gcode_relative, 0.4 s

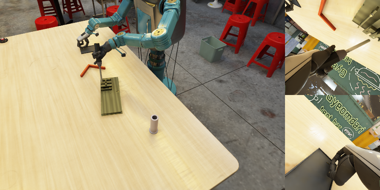R 576 -248 7, 12 -1 -99, 99 -11 12, 0, tips 18 39 106, 20 51 108, 7 45 63. L 628 241 209, 82 57 0, -53 77 36, 0, tips 67 -95 78, 21 -31 72, 5 -29 61. Base. Camera 839 1181 833, -36 -61 -71, -87 50 1

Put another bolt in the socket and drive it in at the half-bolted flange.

T1 G91 G1 X0.4 Y0.5 Z9.6
